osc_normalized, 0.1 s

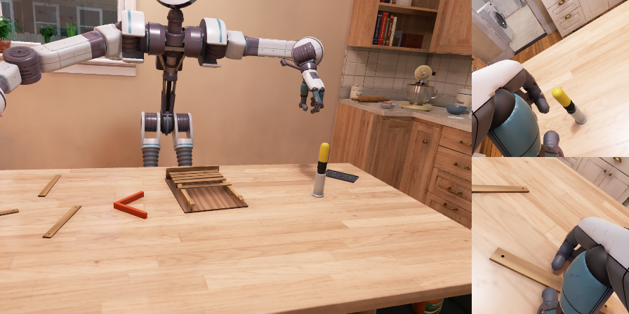R 774 -647 -1, -4 12 -99, 94 34 0, 18, tips 24 31 133, 25 85 135, 8 54 93. L 598 477 304, 0 0 -100, -99 -12 -1, 18, tips 24 -31 134, 25 -85 136, 8 -55 93. Base. Camera 1924 -261 539, -91 30 -29, 29 95 8

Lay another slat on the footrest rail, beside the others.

[0.000, 0.000, 0.000, 0.000, 0.000, 0.000, 0.80, 0.000, 0.000, 0.000, 0.000, -0.007, 0.000, 0.000, 0.000, 0.000, 0.000, 0.000, 0.000, 0.000, 0.000, 0.000, 0.69, 0.000, 0.000, 0.000, 0.000, 0.000, 0.000, 0.000, 0.000, 0.000, 0.000, 0.000, 0.000]
